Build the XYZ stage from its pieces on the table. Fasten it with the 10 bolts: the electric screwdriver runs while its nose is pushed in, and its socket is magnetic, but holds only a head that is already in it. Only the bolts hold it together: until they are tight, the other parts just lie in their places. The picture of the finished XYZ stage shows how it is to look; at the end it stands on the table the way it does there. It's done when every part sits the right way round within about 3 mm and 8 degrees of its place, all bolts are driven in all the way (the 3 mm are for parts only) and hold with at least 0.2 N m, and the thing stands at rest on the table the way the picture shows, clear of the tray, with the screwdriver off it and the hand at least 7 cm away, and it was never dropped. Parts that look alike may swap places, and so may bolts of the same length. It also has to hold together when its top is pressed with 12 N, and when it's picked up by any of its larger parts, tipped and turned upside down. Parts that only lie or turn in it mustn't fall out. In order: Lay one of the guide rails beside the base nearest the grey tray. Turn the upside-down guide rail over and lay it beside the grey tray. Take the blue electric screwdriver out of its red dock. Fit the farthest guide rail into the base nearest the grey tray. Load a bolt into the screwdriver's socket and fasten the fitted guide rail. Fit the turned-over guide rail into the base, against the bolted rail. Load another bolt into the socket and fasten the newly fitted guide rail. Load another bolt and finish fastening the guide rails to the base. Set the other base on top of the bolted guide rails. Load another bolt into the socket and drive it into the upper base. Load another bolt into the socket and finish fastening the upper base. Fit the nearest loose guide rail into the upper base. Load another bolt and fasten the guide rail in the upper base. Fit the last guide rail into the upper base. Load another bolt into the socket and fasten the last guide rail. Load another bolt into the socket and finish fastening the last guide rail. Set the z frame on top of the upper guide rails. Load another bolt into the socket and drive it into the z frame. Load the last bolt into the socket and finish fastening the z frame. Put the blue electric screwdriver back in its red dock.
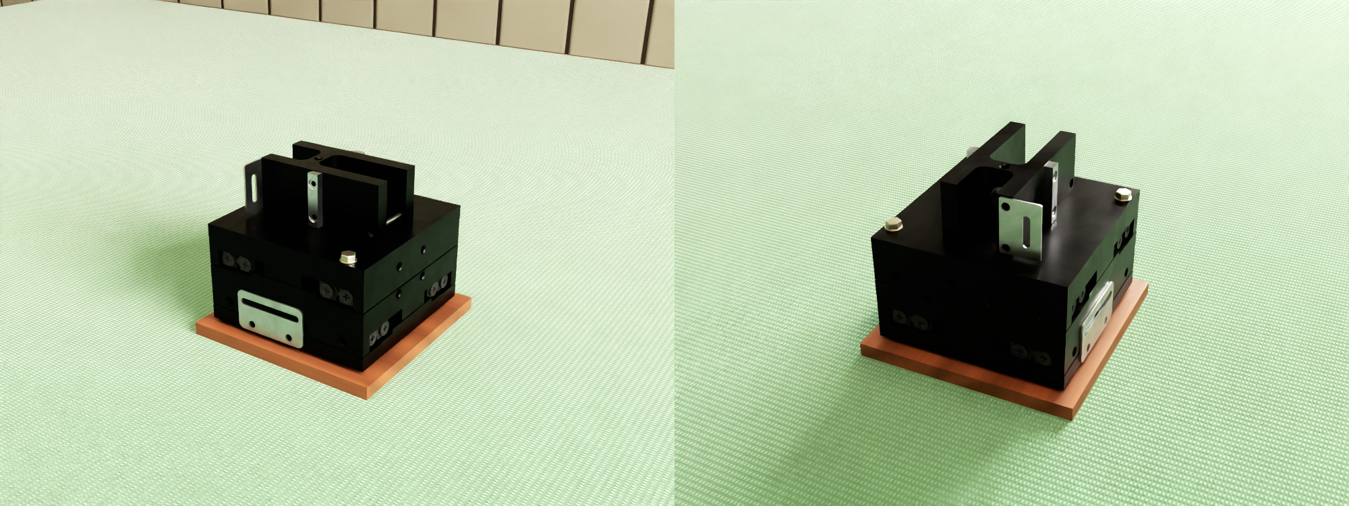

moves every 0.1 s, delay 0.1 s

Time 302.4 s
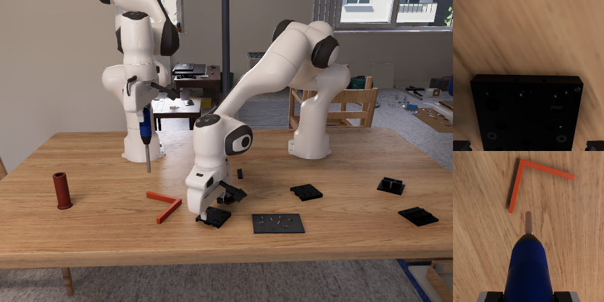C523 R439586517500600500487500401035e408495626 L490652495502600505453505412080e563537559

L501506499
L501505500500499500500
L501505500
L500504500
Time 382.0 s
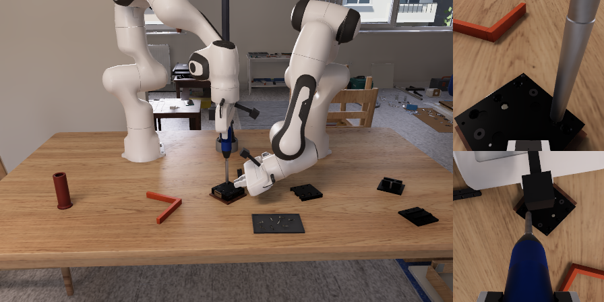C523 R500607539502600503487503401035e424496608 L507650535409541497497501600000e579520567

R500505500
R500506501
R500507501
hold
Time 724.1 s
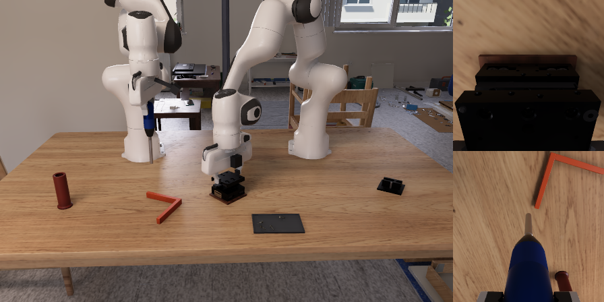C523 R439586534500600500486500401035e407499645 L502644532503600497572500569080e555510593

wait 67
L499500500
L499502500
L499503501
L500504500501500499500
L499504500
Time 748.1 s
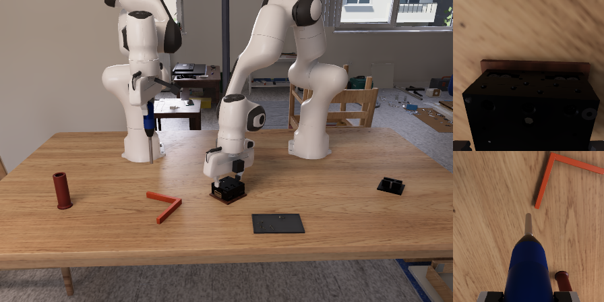C523 R439586534500600500486500401035e407499645 L502647532494600493573509568080e555512590

L509490500500497500460
L517492491501493500460
L526497479501489499460
L534501469502486498460
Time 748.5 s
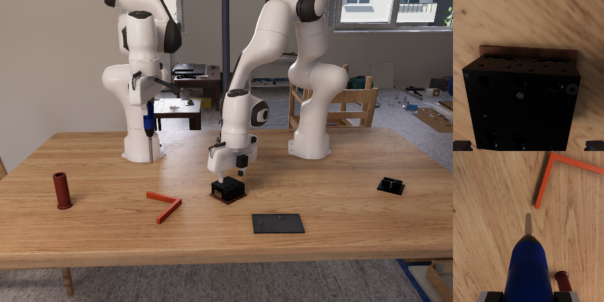C523 R439586534500600500486500401035e407499645 L506643531494600493569509572072e558509592

L538503465502483498460
L539503464502482499466
L539504464502482499500
L541504463502482499500
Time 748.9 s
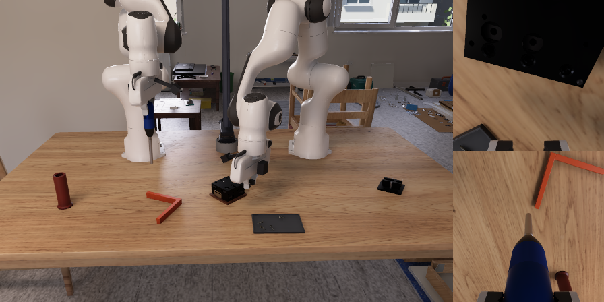C523 R439586534500600500486500401035e407499645 L521644517497600495550506586014e561510587

L539505463502482499500
L538507464502482499500
L532511470502485499500
L524515479501490500500
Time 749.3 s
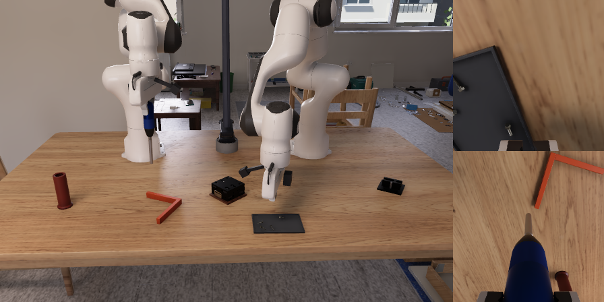C523 R439586534500600500486500401035e407499645 L538647501500600498525502597008e563514580

L513516489500495500500
L505513496
L500508499
hold
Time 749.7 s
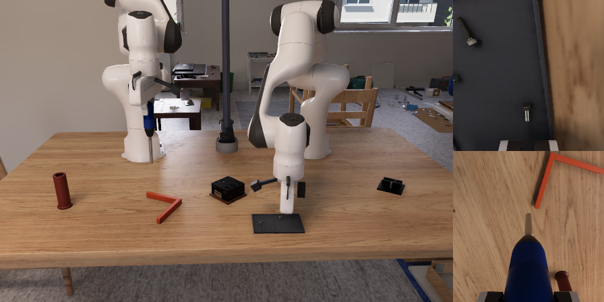C523 R439586534500600500486500401035e407499645 L545653495500600500515500599008e563519574

L500500500500500500500
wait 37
L500501500
L499502500
L499503500500499500500
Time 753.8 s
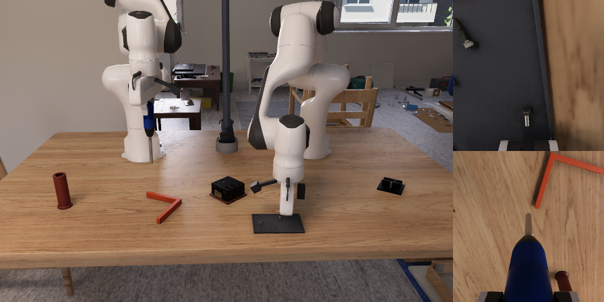C523 R439586534500600500486500401035e407499645 L545654495500600499515501599008e563520573

L499504500
L500505500500499500500
L500506500500498500500
L500506499
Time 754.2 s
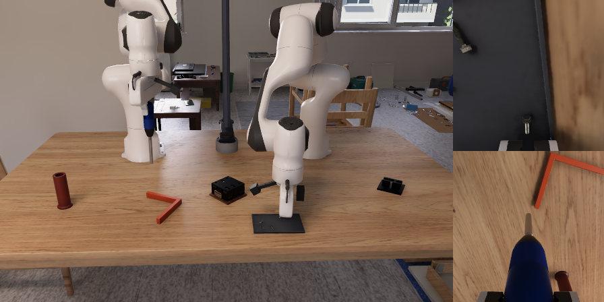C523 R439586534500600500486500401035e407499645 L545655495500600500514500599008e562521572

L499505500500499500500
L500504500
L500503500
L500502500
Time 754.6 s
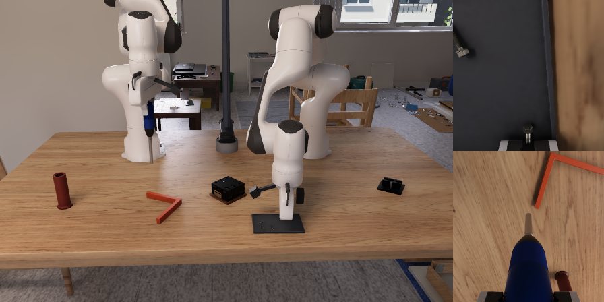C523 R439586534500600500486500401035e407499645 L545658495500600500512500599008e562522571

L500502500
L500502500
hold
L499501500
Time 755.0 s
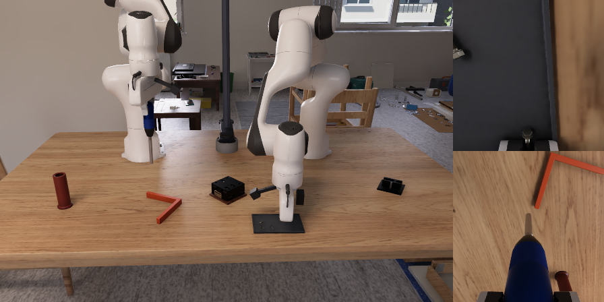C523 R439586534500600500486500401035e407499645 L545659495500600500512500599008e561523571

hold
hold
L500500499
hold
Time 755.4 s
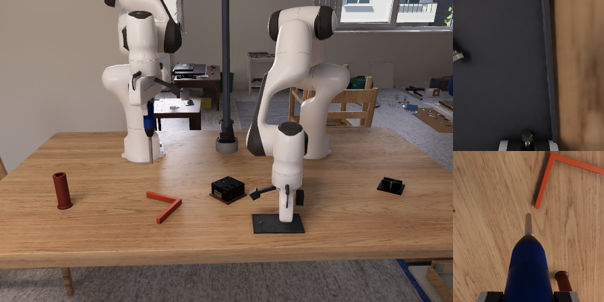C523 R439586534500600500486500401035e407499645 L544659495500600499512501599008e561523570

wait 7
L500500500500500500497
hold
hold
hold
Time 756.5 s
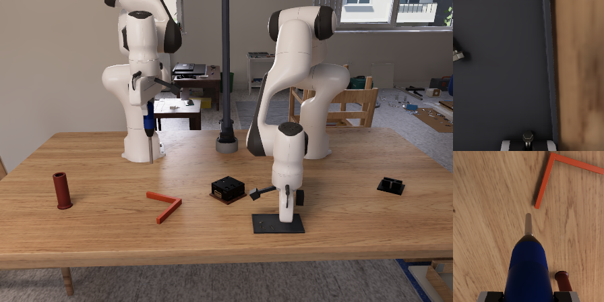C523 R439586534500600500486500401035e407499645 L545659495500600500512500599002e561523570

hold
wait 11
R501499500
R508498500 L500497500
R518497500 L499493501
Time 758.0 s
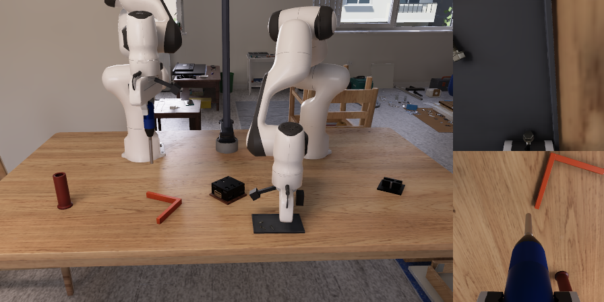C523 R439586534500600500486500401035e407499645 L545659495500600500512500599002e561523570

R532493500 L498486503500500503500
R544490500500500499500 L496482507501499507500
R551489500 L492481515502498516500
R553490501 L485482524503497525500
